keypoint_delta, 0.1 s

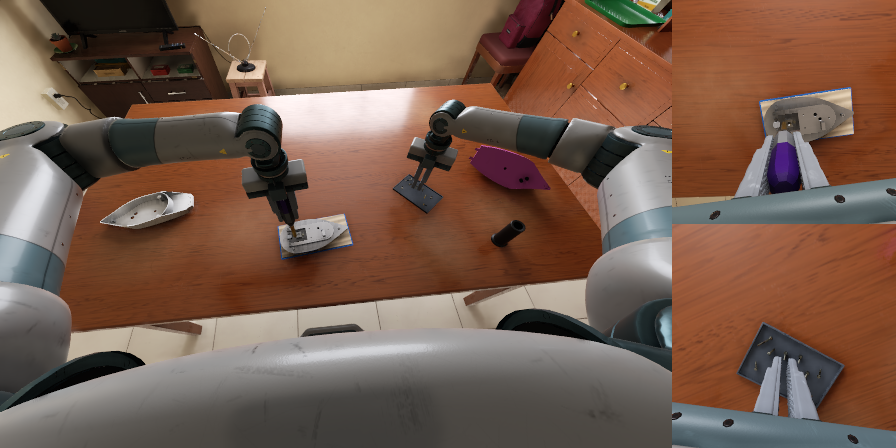R 281 650 534, -1 100 0, 90 0 -43, 10. L -127 534 340, 1 100 0, 98 -1 22, 29. Base. Camera 679, 0 86 50, 100 0 0

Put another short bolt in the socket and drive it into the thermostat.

R500500500496500502504500498 L499505500491500498511500502 B500500500
